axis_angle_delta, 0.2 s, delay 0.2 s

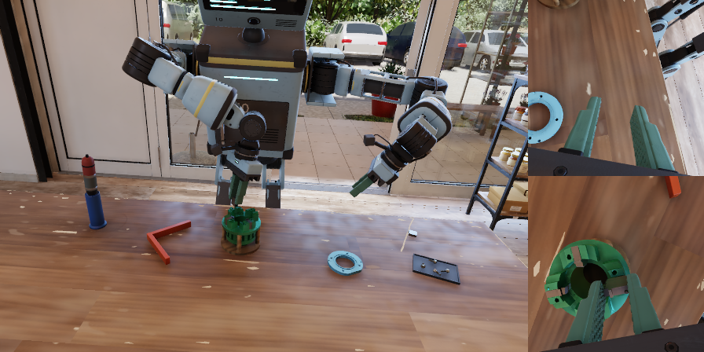R 446 -13 130, 12 -18 -98, -81 -58 0, 23. L 418 324 165, -20 -54 -82, -93 36 -1, 32. Base. Camera 1282 64 609, -90 0 -44, -3 100 5

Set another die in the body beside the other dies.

right position: 0.0 0.0 -0.2; rotation: 0.31 0.72 0.62 0.2; gripper: 0.0
left position: -1.5 10.0 -3.6; rotation: 0.94 -0.34 0.00 16.0; gripper: 3.9
base: 0.0 0.0 0.0
